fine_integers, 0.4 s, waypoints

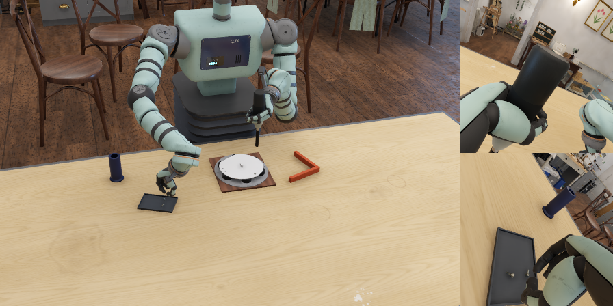R 549 -314 40, 7 1 -100, -88 -47 -6, 2, tips 14 29 90, 15 50 92, 6 36 62. L 498 -36 252, 17 -93 -32, -96 -22 14, 0, tips 15 -41 101, 19 -51 104, 5 -39 101. Base. Camera 1899 -515 1050, -81 24 -53, 28 96 2
54948,-31399,4009,-26570,15919,-815,219,1440,2853,9027,1515,5026,9187,552,3638,6229,49799,-3600,25242,16637,-11928,10643,0,1508,-4079,10063,1946,-5051,10372,460,-3905,10126,0,0,0

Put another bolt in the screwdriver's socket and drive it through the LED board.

55579,-32780,3376,-28344,13683,55,230,1450,2905,9040,1455,4995,9183,550,3638,6238,49807,-3593,25334,16663,-11954,10619,0,1518,-4900,9750,1864,-4661,10299,484,-3543,9970,0,2,0
